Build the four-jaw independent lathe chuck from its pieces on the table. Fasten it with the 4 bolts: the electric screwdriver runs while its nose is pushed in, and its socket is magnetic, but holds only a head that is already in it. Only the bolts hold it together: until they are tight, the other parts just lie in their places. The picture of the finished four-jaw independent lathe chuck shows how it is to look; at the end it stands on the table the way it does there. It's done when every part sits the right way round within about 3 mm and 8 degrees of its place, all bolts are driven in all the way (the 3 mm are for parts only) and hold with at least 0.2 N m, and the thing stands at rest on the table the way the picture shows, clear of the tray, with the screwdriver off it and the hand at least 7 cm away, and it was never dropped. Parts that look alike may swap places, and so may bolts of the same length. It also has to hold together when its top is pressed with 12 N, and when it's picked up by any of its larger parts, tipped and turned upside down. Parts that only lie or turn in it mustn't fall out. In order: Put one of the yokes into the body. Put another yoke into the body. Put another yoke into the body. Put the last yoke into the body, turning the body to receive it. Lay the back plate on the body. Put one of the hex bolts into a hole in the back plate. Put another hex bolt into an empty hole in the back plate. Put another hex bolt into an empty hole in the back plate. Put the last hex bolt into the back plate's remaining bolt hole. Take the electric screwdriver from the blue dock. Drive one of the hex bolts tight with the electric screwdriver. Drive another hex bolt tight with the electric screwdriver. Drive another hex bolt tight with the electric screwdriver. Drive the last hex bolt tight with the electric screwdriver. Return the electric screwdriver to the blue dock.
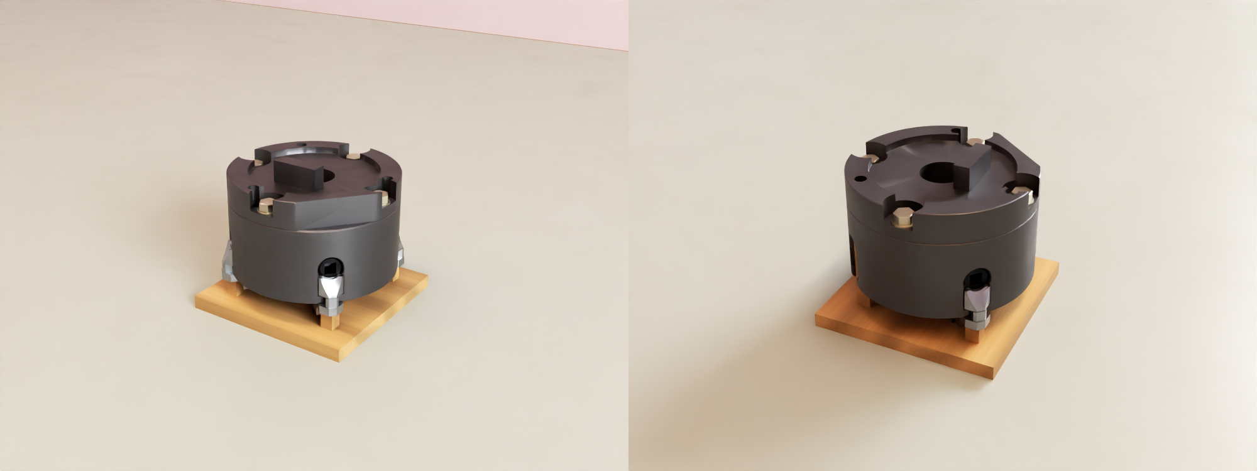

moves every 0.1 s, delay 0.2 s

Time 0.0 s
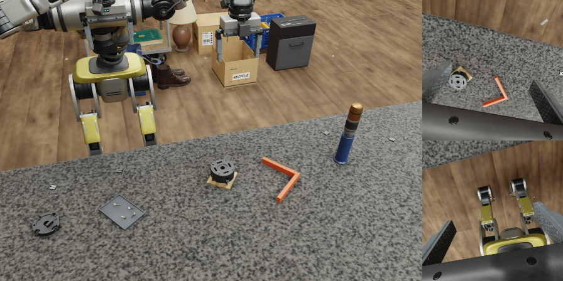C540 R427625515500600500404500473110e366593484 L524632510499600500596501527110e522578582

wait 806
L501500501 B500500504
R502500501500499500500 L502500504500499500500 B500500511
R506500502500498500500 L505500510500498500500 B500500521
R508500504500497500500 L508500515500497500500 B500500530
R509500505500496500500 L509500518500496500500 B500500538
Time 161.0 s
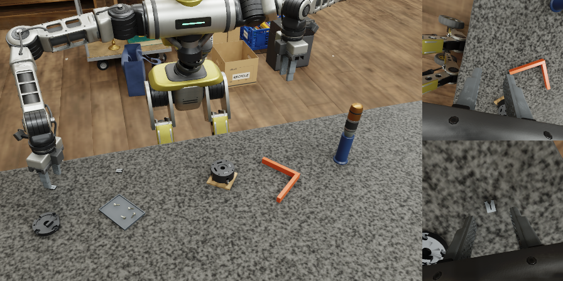C540 R384702445492600501518500598048e365620507 L563646504501600501533500406032e610593559

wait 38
R501502500500500500477
R502511499
R503519498500500500488
R502520498
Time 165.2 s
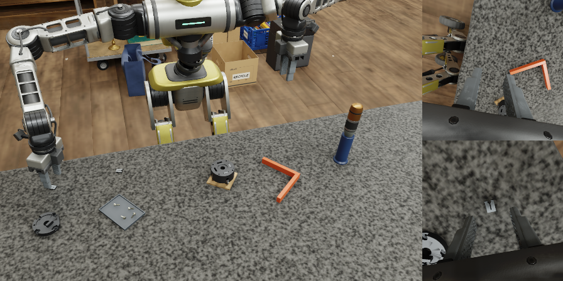C540 R384702445492600501518500598025e365621506 L563646504500600501533501406032e610593558

R501515500
R500508500
hold
hold
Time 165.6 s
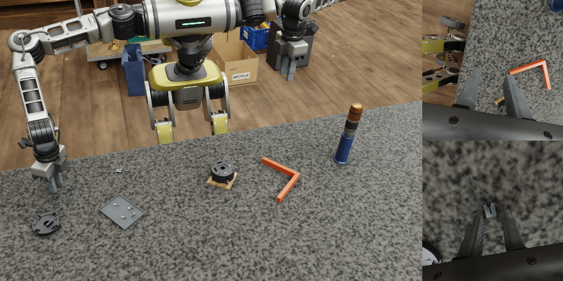C540 R385709444492600502518500598024e366622504 L563646504500600501533501406032e610593558

R500501500500500500476
hold
hold
hold
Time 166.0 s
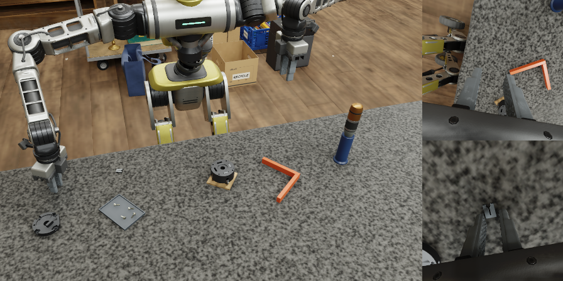C540 R385710444492600501518500598013e367622503 L563646504500600501533501406032e610593558

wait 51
R500494500
R501484500
R510473498500503494500
R523467498500507486500
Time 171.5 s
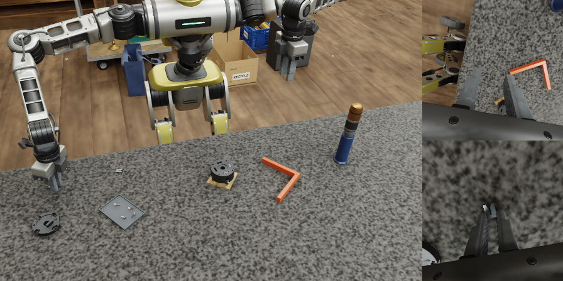C540 R385708444492600501518500598013e366622504 L563646504500600501533501406032e610593558

R536467497500511478500
R545472497500513474500
R549481498500514472500
R551490499498515472500
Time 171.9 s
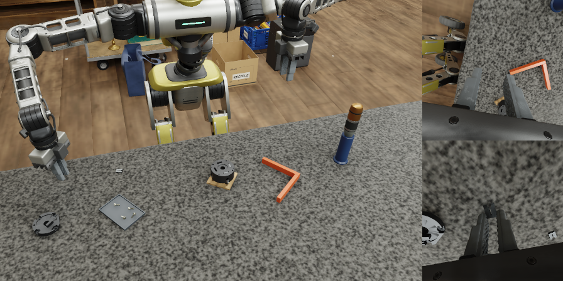C540 R397695443515599501529495596013e364620507 L563646504500600501533501406032e610593558

R552497499496516472500
R554502499494516473500
R556505499491516474500
R557506500489515476500
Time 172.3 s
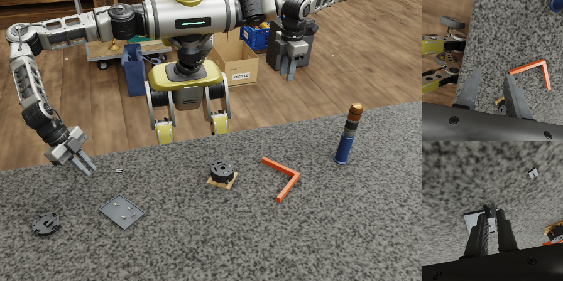C540 R419691443552585489545483588013e363619510 L563646504500600501533501406032e610593558

R552503503489514480500
R545498506489512485500
R541493508489511487500
R544488508489511489500
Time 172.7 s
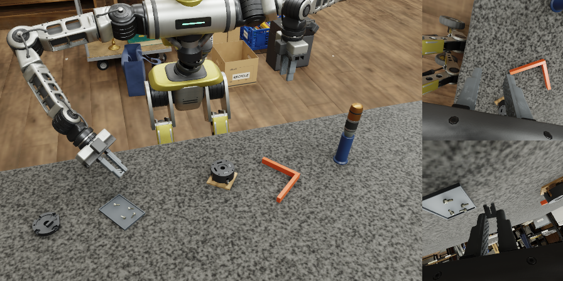C540 R442692443571561465557479580013e363622511 L563646504500600501533501406032e610593558

R548485509490512491500
R551479511489512492500e512522483
R549476512489512494500
R546480513490513497500
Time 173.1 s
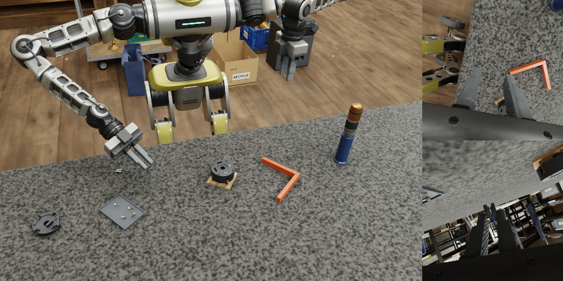C540 R464685447571540442568483571013e366630506 L563646504500600501533501406032e610593558

R546484514491513498500
R546492515491513500500
R546498515491513502500
R546505515492513504500e568551478
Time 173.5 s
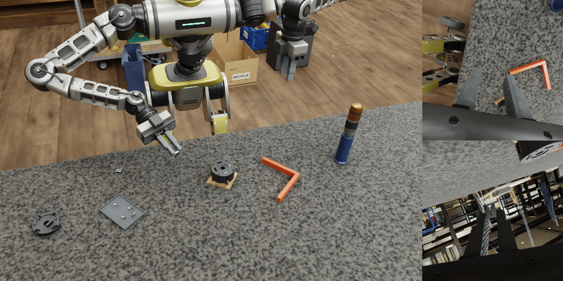C540 R482678452561530427578488561013e375641497 L563646504501600501533501406032e610593558

R545510515492513504500 Le499497502
R543513515493512504500
R539513513494510504500
R525515508496506503500
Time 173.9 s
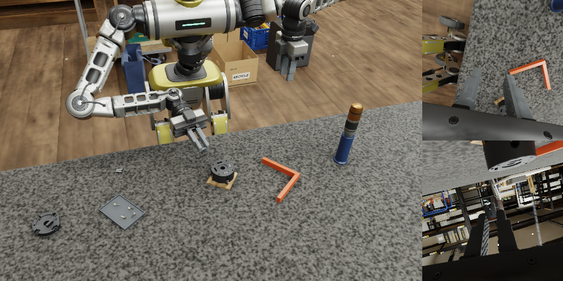C540 R502681459545523414589500546013e403662488 L563646504501600501533501406032e609593559

R510516504
R501511501
R500504500500500500500
R500501500
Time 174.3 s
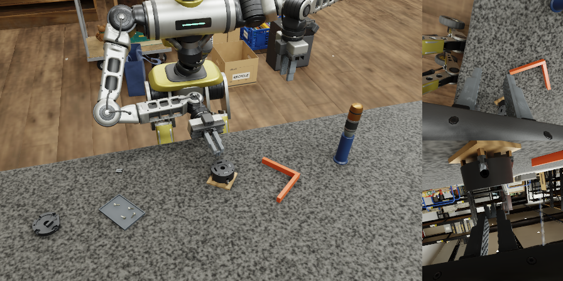C540 R510688462537521410592505539013e420672490 L563646504501600501533501406032e609592559

hold
hold
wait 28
R502502497502500502500
R504505495503499504500
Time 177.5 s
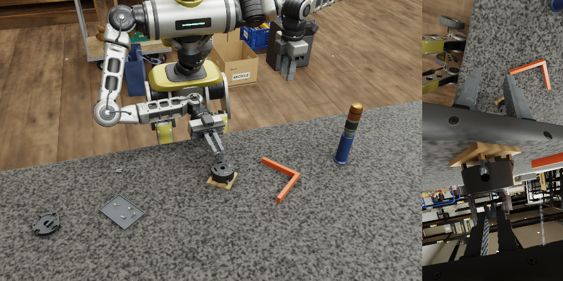C540 R510688462537521409592505539013e421672490 L563646504500600501533501406032e609592559

R504507495503499504500
R502508496503499503500
R501506498
R500504499501500501500
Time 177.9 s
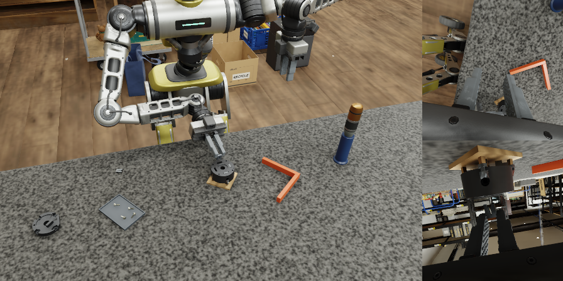C540 R511690460537525410592508540013e421671490 L563646504500600501533501406032e609592559

R500503500
R500502501
R501501501
R503501501
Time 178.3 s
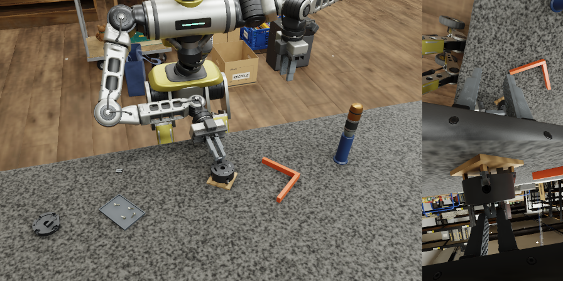C540 R512692459536528411591508540013e422671490 L563646504500600501533501406032e609592559

R503501499499500499500
R502502499498500498500
R501502500496499495500
R499502501494499491500
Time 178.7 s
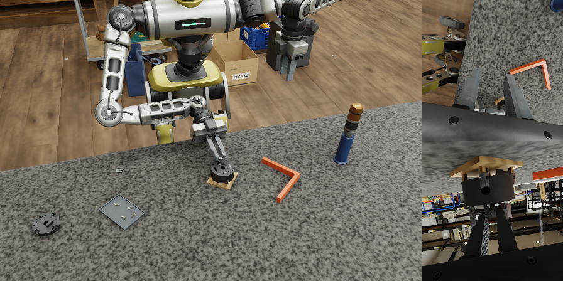C540 R512692459536527411591509539013e422672490 L563646504501600501533501406032e609592559

R498502501493499490500e496502503
R498502501494500492500
R498503501496502495500
R498503502498504498500
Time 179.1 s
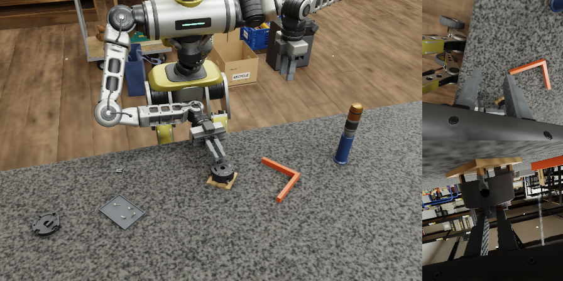C540 R512692460539512409592502540013e421673491 L563646504501600501533501406032e609592559

R500503501499505500500
R501502501
R501501500499500500500
R501501499499497499500
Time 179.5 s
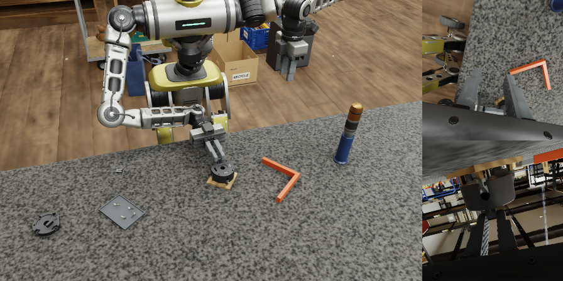C540 R511693460534508406594500534013e423675493 L563646504500600501533501406032e609592559

R500502499500497500500
R500502499501497500500
hold
hold
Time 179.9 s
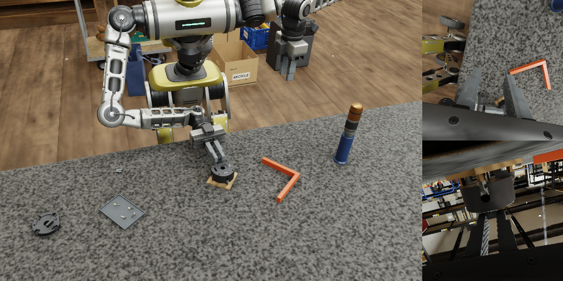C540 R511694460537508407593500537013e422674493 L563646504500600501533501406032e609592559

hold
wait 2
R500500499500500500515
R500500499500500500511
R500500500
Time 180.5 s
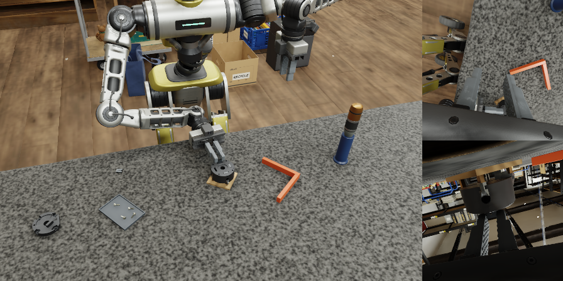C540 R511694460538508408592500538013e422674493 L563646504501600501533501406032e609592559

hold
R500499500500500500507
R500493500
R499488501500500500506
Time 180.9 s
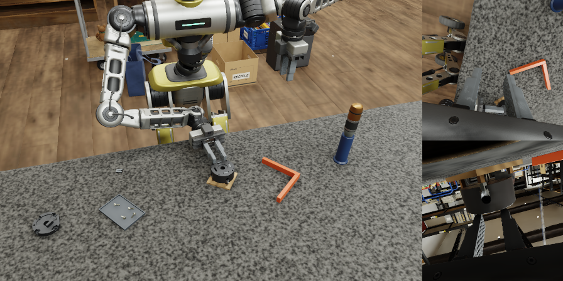C540 R511694460538508408592500538024e421674493 L563646504500600501533501406032e609592559

R499488504
R499491505
R499495503
hold
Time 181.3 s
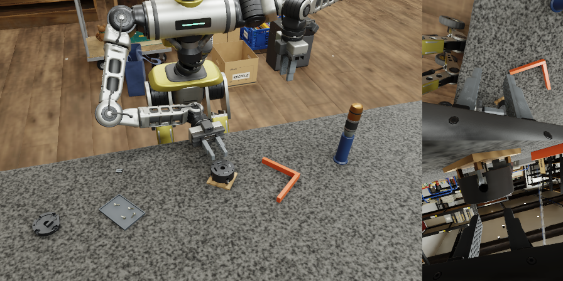C540 R511690460538508408592500538032e421673492 L563646504500600501533501406032e609592559

R500500500
hold
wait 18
R500501500502500501490
R501504499504500502500
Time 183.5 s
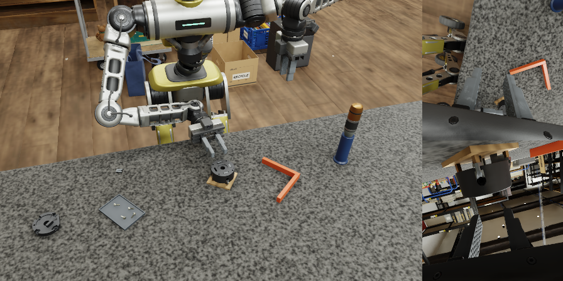C540 R511688461538508408592500538032e421673492 L563646504500600501533501406032e609592559

R501506497506500503486
R502508496508500504500
R501510496509500503495
R501511497506500502500
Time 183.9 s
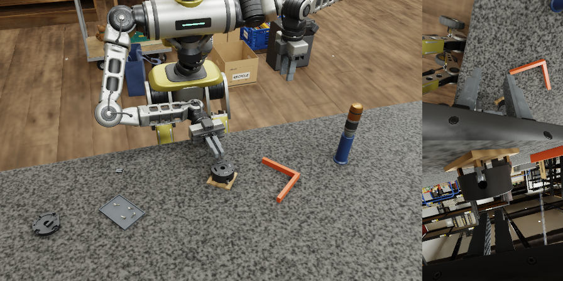C540 R511690461538514408592500538005e421673492 L563646504500600501533501406032e609592559

R500509499503500502500
R500506500
R500504500
R500504500
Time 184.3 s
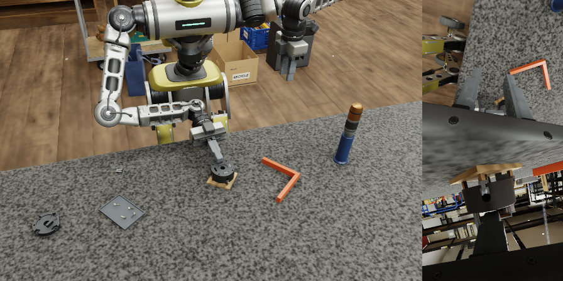C540 R511694459537524410592501538000e421673492 L563646504500600501533501406032e609592559

R500505501501500500500
R499505501
hold
R499505501
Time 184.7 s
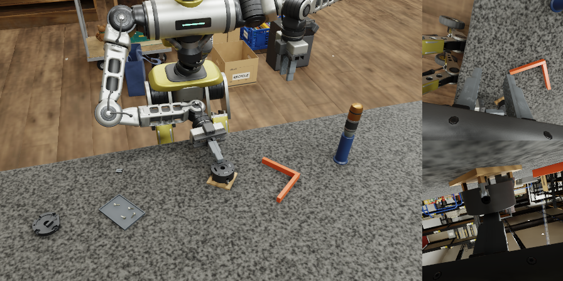C540 R512695459537523410592500538000e421673492 L563646504501600501533501406032e609592559

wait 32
R499497501501499500500
R499486501500497499514
R504472501496491494507e487487488
R509464503493483489507
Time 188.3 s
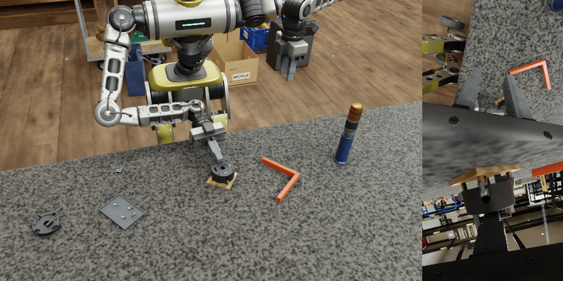C540 R512694459538523411592499539000e421673492 L563646504500600501533501406032e609592559

R511463505492477487500
R511464506492474488504
R510470508492471492500
R509478508493470496505
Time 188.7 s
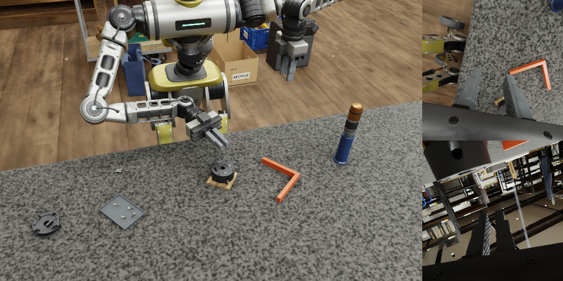C540 R516677461567505426574491566014e409663485 L563646504500600501533501406032e609592559

R509486508494470501500e477468490
R508493507495470505505
R506499507496471510500
R505503506497472515500
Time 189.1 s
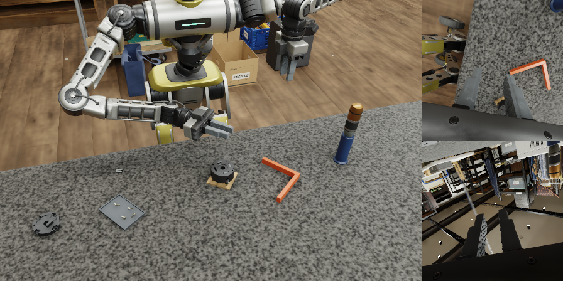C540 R519670465590498456543496590024e401653482 L563645504501600501533501406032e609592559

R503503505498475519500
R501502503499477522500e502482490
R499500503499479523500
R497500502499481525505
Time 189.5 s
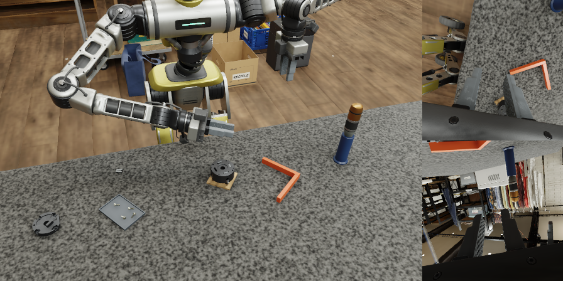C540 R521670467597524498501505600024e397642478 L563646504500600501533501406032e609592559

R496499501498484527500
R494501500497486528497
R493505498496487529500
R492507496495489529500
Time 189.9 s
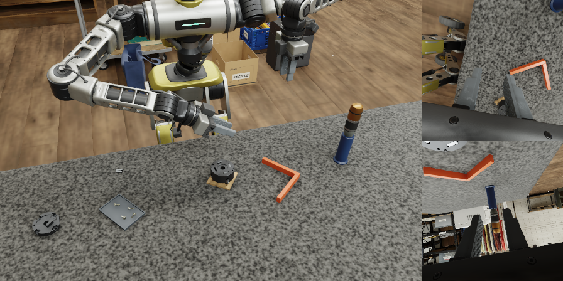C540 R519670467579559518475503597026e405628470 L563646504501600501533501406032e609592559

R492511495493491530500
R491517494492493530500
R490522492490496529500
R488525490488497528500e543478499
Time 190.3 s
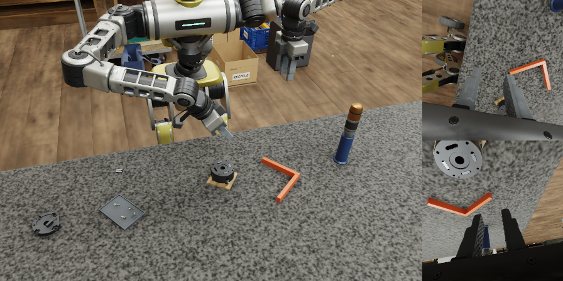C540 R516674466548585521462498593026e417618466 L563646504501600501533501406032e609592559

R488527490487499526500
R490527491487500523500
R494524494490500515500
R498520497495500507500
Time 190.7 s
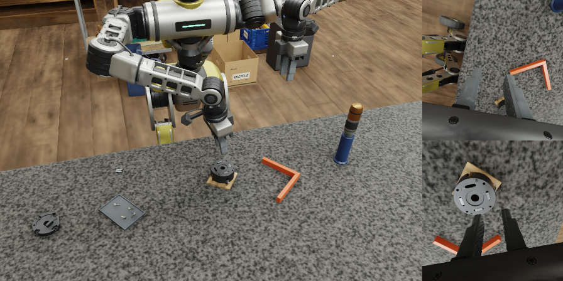C540 R511685462510599507461498592026e435610465 L563646504501600501533501406032e609593559

R500512500
R501505500
hold
hold
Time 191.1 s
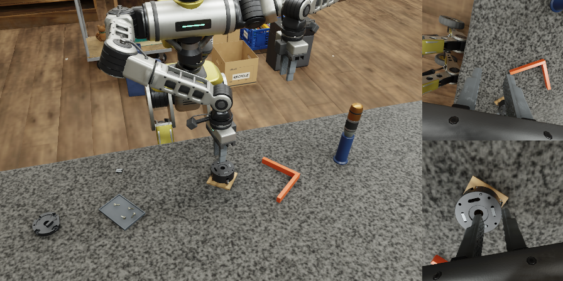C540 R510692460500600500461500592026e443611466 L563646504501600501533501406032e609593559

hold
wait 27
R499503500500500500488
R498509500
R497513500500500500496
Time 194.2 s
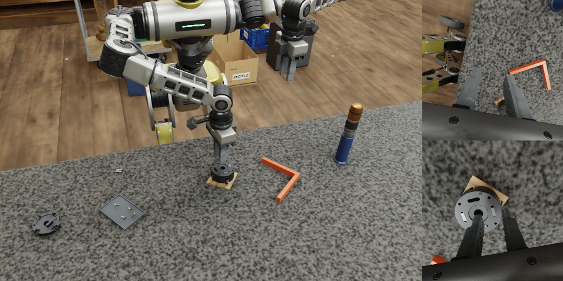C540 R510693460500600500461500592014e443611466 L563646504500600501533501406032e609593559

R498511500
R500507501
R500504501
R500501500
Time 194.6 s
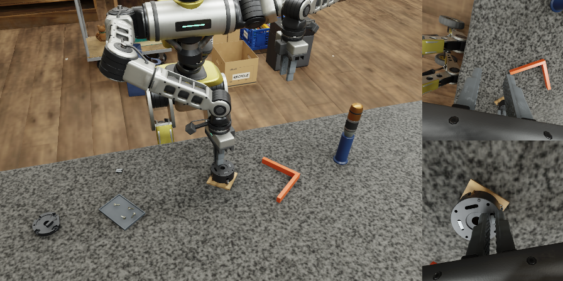C540 R509697461500600500461500592009e443613466 L563646504500600501533501406032e609593559

hold
R500500500500500500491
hold
hold
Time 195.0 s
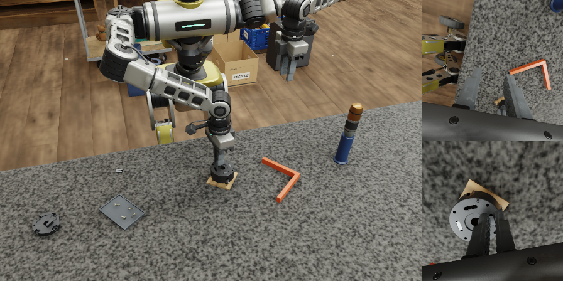C540 R510697461500600500461500592009e443614466 L563646504500600501533501406032e609593559

hold
hold
hold
hold
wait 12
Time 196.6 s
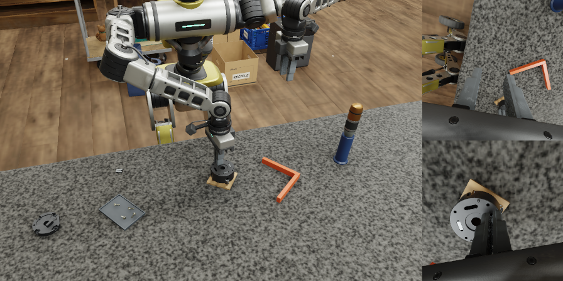C540 R510697461501600500461500592004e443613466 L563646504500600501533501406032e609593559

R500498500
R500493500
R500489500
R500489500
R500490502
R499492504
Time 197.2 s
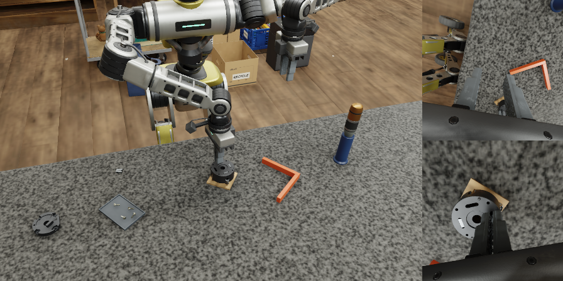C540 R510695461501600500460500592004e443612466 L563646504500600501533501406032e609593559

R498497504
R499503502500500500514
R500505500500500500505
hold
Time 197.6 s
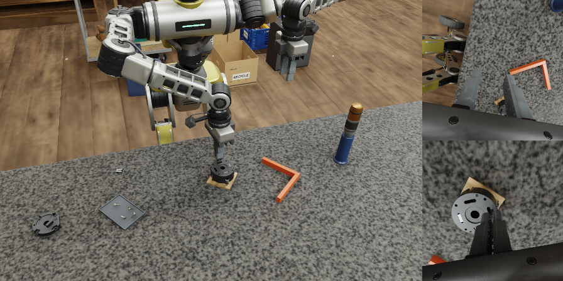C540 R509692462501600500460500592004e442611466 L563646504500600501533501406032e609593559

R500502500
R500504501
R500505501
R500504500
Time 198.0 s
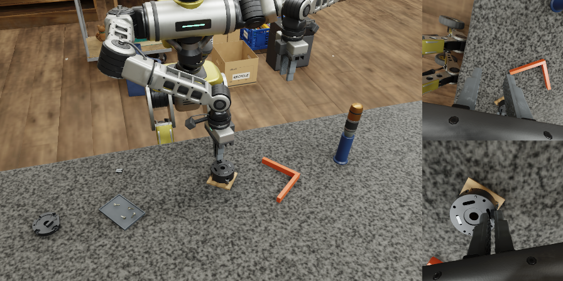C540 R509693462501600500460500592007e442611466 L563646504500600501533501406032e609593559

hold
hold
R500500501500500500493
hold
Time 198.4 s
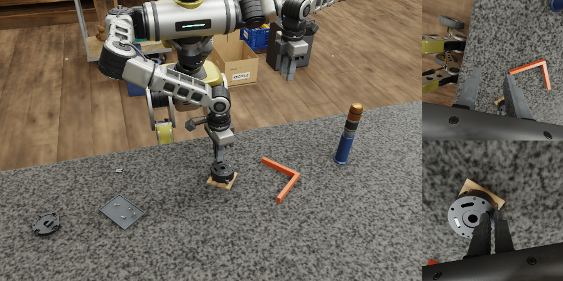C540 R509695462501600500460500592007e443612466 L563646504500600501533501406032e609593559

R500500500
hold
hold
hold
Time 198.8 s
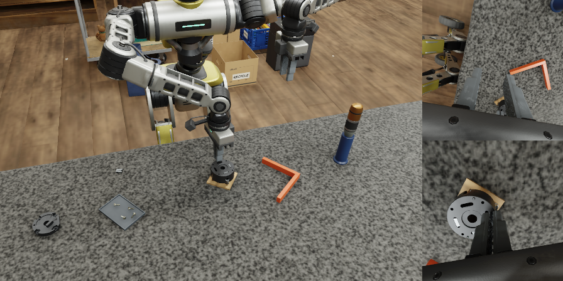C540 R509695462501600500461500592004e443612466 L563646504500600501533501406032e609593559

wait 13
R500499500
R500494499500498500500
R500491498500495500500
R500493497500488500500
R499498495500481500500
R498500494500476500500
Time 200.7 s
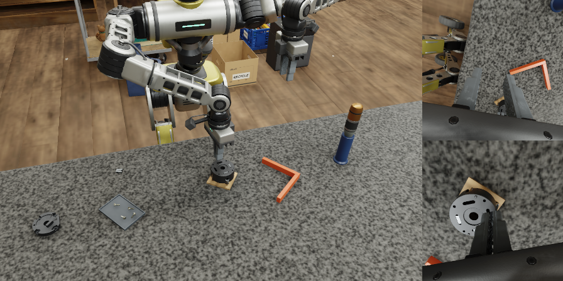C540 R509693462501600500457500590004e442611466 L563646504500600501533501406032e609593559

R498500494500472500500
R499500494500470500500
R499500494500470500500
R498501494500470500500
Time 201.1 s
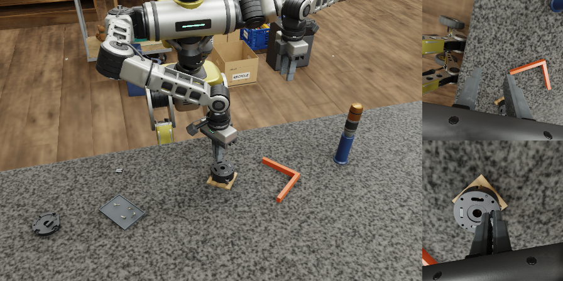C540 R509692460501600500430500571004e441612465 L563646504500600501533501406032e609593559

R498501494500470500500
R498500493500470500500
R498499493500470500500e500499500
R499500494500470500500
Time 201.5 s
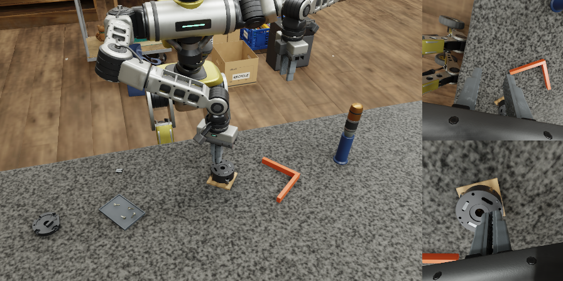C540 R508692457501600500404501528004e440614465 L563646504500600501533501406032e609593559

R499500494500471500500
R499500494500473500500
R499500494500476500500
R499500496500482500500
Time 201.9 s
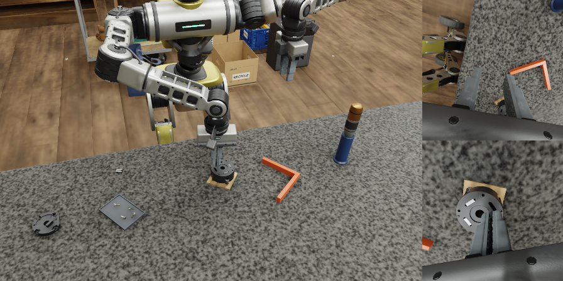C540 R507692454500600500401500485004e440614465 L563646504500600501533501406032e609593559

R499500497500488500500
R499500498499494500500
hold
R500500500500500500500
